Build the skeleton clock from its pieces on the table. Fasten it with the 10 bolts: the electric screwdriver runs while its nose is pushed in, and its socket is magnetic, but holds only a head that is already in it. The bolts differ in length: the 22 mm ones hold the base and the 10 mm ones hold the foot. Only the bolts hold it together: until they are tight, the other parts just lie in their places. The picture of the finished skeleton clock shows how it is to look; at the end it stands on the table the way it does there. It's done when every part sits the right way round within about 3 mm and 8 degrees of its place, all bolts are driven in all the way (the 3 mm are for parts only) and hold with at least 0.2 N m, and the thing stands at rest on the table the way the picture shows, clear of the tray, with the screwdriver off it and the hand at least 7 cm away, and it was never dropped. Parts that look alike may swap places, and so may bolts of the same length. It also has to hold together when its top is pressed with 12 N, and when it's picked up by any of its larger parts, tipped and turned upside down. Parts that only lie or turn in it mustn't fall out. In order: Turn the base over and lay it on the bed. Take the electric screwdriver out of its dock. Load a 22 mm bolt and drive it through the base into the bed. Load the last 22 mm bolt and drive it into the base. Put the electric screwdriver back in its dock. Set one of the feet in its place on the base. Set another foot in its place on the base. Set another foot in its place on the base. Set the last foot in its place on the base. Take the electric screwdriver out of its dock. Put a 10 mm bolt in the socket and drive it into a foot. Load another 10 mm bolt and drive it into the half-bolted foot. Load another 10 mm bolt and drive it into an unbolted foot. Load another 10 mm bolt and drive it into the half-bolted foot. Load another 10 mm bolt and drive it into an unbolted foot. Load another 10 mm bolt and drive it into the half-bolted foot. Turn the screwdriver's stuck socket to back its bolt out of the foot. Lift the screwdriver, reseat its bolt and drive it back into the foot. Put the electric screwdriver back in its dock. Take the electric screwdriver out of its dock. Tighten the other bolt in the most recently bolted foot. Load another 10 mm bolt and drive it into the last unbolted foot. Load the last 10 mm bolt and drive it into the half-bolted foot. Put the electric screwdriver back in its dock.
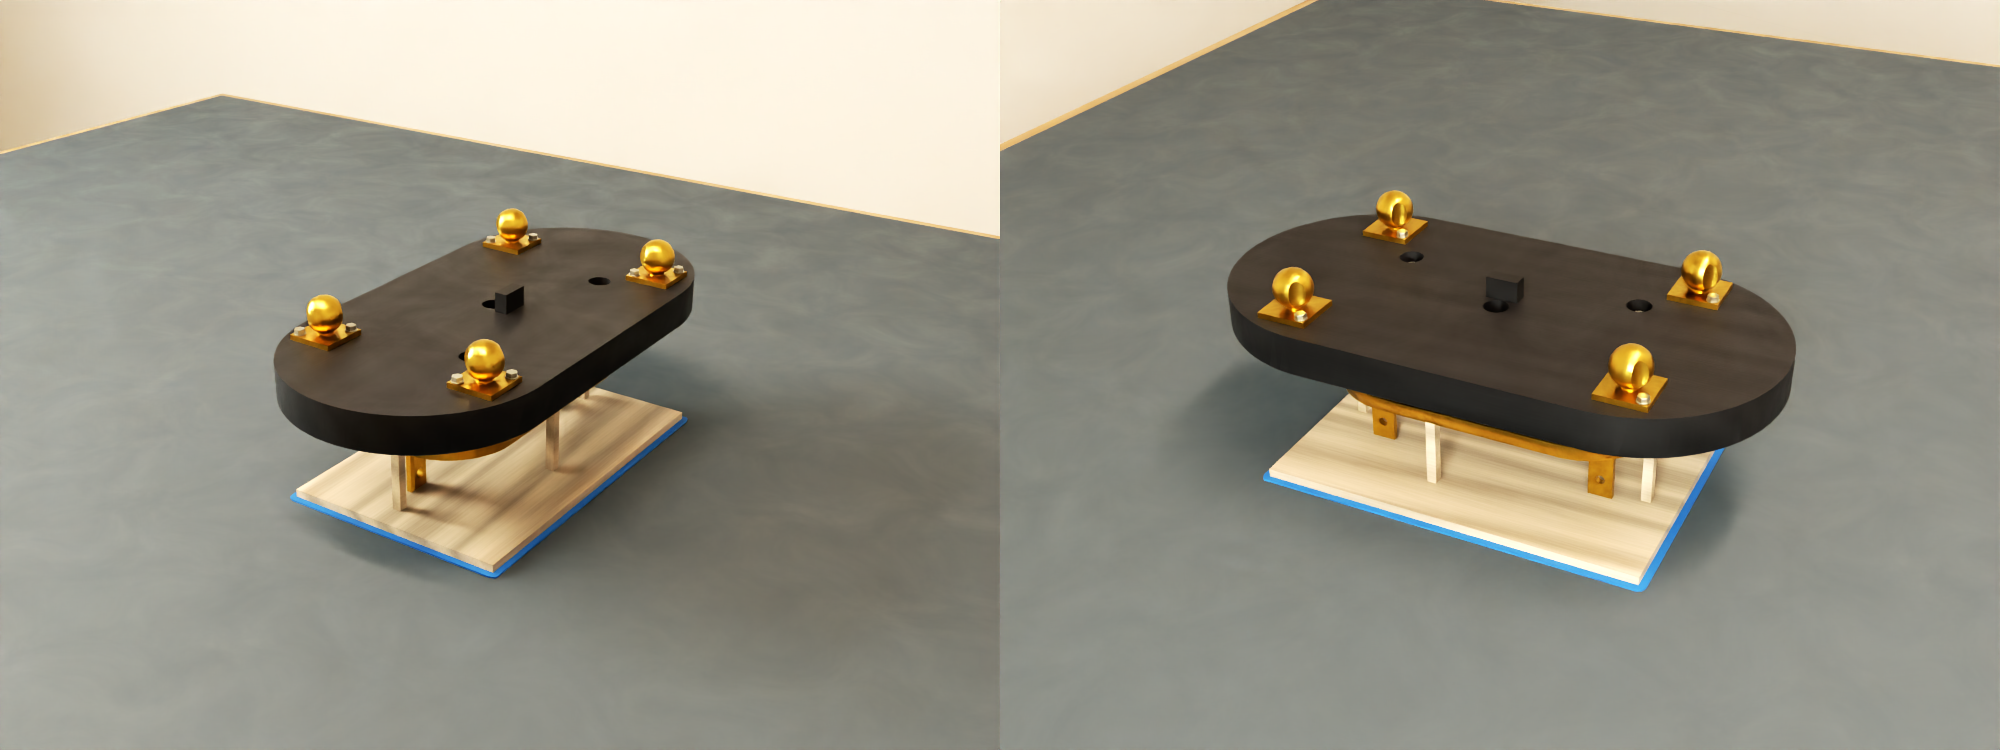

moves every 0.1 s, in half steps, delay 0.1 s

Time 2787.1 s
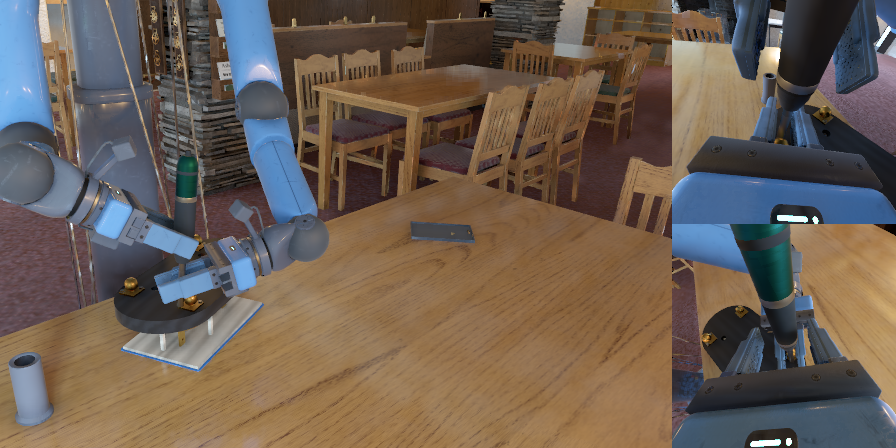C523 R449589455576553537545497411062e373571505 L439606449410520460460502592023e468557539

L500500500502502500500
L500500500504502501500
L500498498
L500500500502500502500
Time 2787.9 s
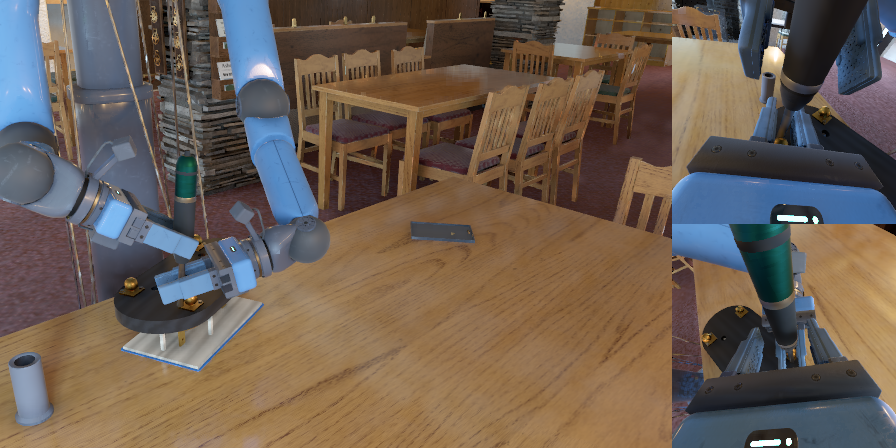C523 R449589455576553537545497411062e373571505 L439606449410520462461500592023e469556537

hold
hold
hold
hold
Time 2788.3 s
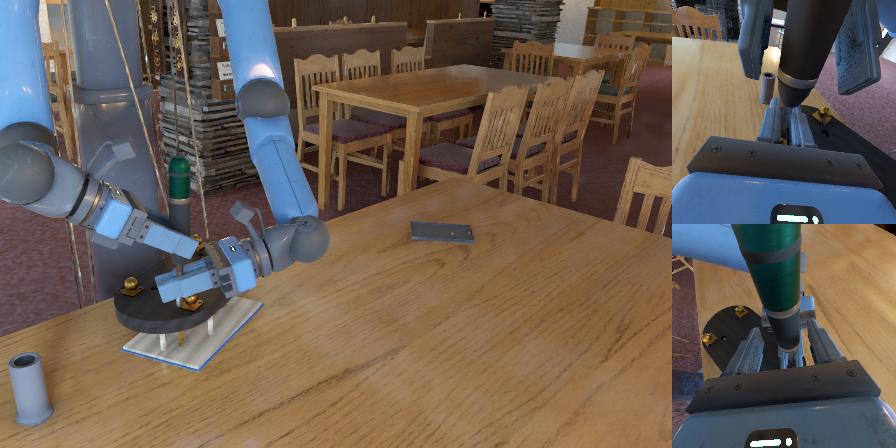C523 R449589455576553537545497411062e373571505 L439606449410520462461500592014e469556537

hold
hold
L500500498500496500500
L501500496500488500500
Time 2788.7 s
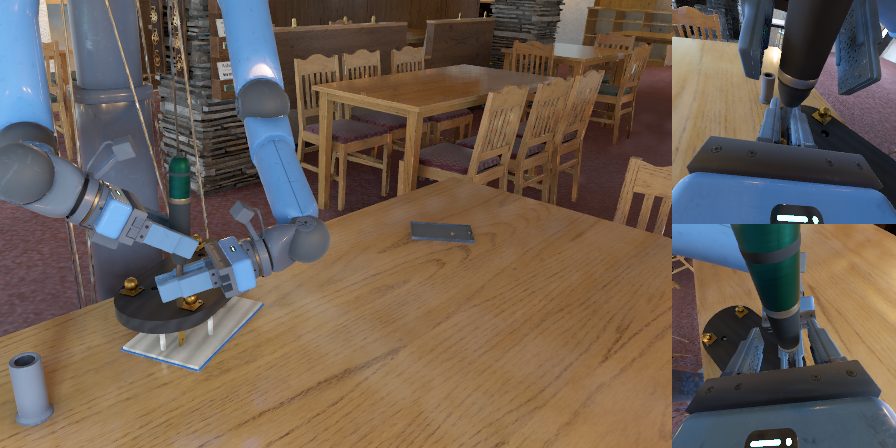C523 R449589455576553537545497411062e373571505 L439606449410520462461499592014e469556537

L503498495498480500500
L505498495498478500500
L505498495500478500500
L505498495500478500500
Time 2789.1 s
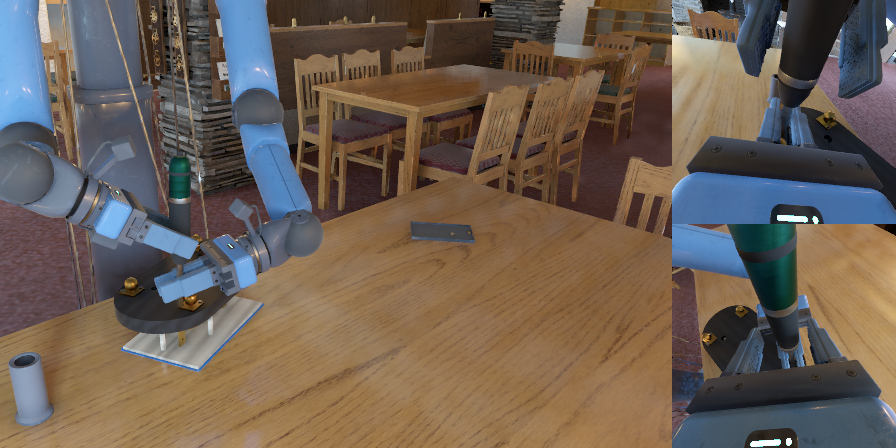C523 R449589455576553537545497411062e373571505 L440606448416519449448499586014e466562546

R500500502 L505498495500480500500
L506498497500480500500
L506498497500478500500
L506498497500478500500
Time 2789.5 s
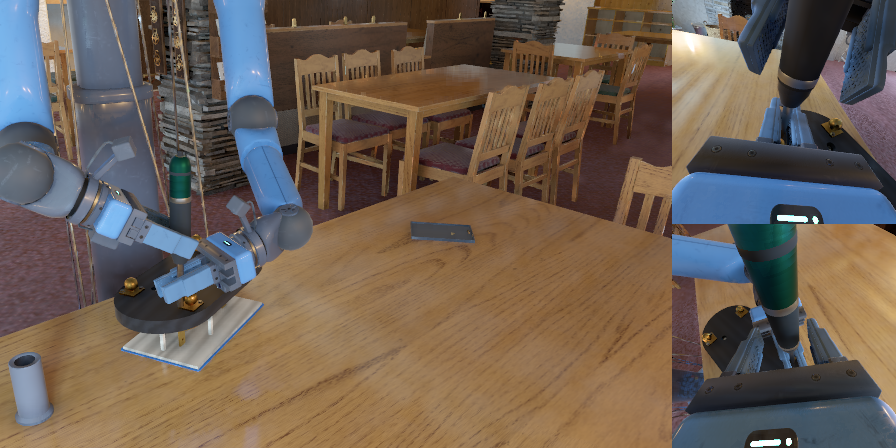C523 R449589455576553537545497411062e373571505 L441606447425519437435499576014e462566555

L506498497500478500500
L506500497500478500500
L508498497500480500500
L508500499500480500500
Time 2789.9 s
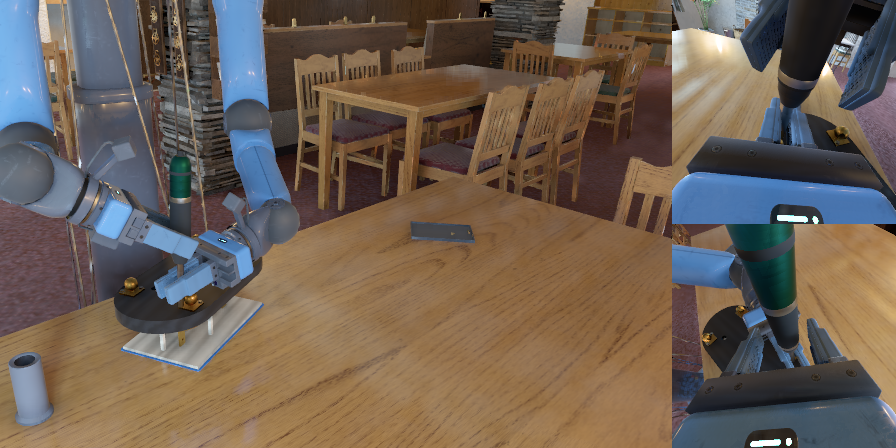C523 R449589455576553537545497411062e373571505 L442606446437519425423498564014e459570562

L508500497500478498500
L506500497502478498500
L506500497500478500500
L506500499500480500500
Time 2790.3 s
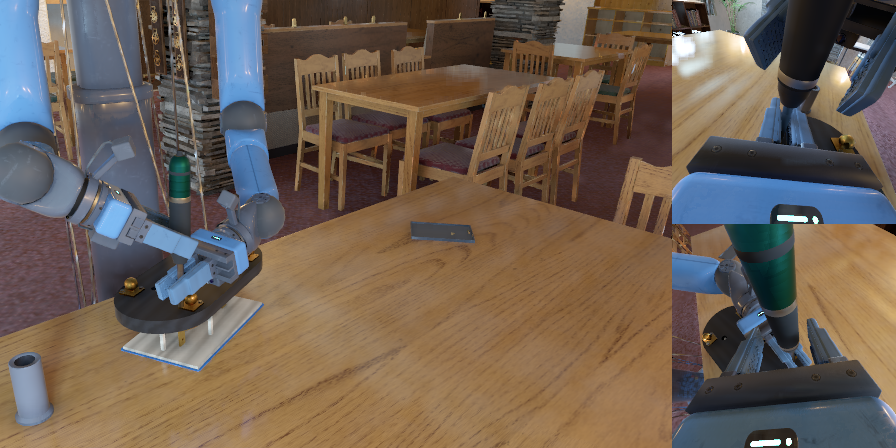C523 R449589455576553537545497411062e373571505 L443606446450520416414498551014e456572569

L506500499500484500500
hold
L502502502500496500500
hold
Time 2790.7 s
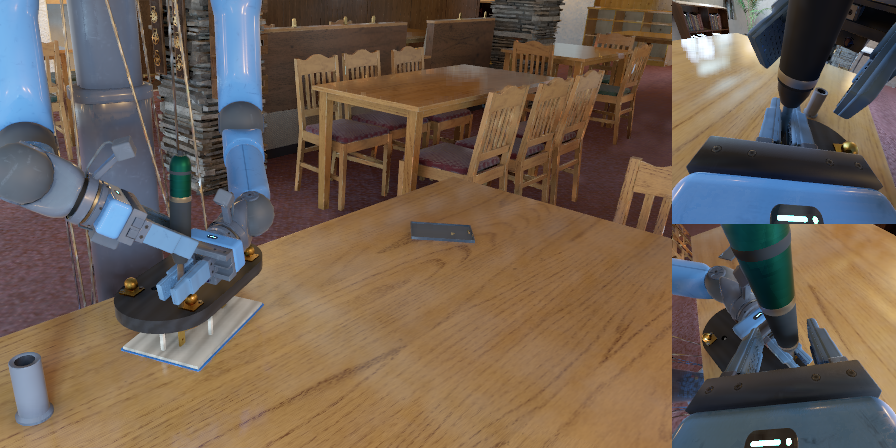C523 R449589455576553537545497411062e373571505 L443606445458519411410497542014e454573572

L500502502502500498500
hold
hold
L500502502500502500514
